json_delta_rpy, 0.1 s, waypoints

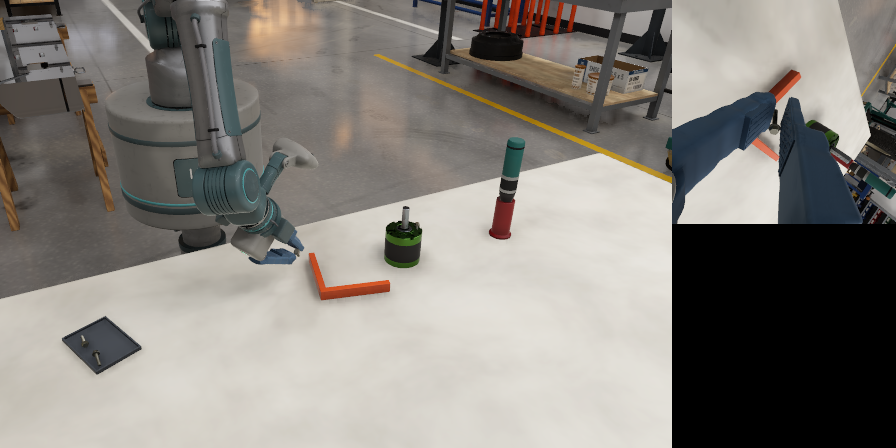R 480 57 92, -36 54 -76, -32 69 65, 10. Base. Camera 1274 -270 635, -77 40 -50, 46 89 1

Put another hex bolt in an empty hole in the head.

{"arm": {"position": {"x": 0.9, "y": 18.8, "z": 5.2}, "rotation": {"roll": -0.9, "pitch": -6.4, "yaw": 7.6}, "grip": 0.08}, "base": {"forward": 0.0, "left": -0.8, "turn_left": 0.0}}
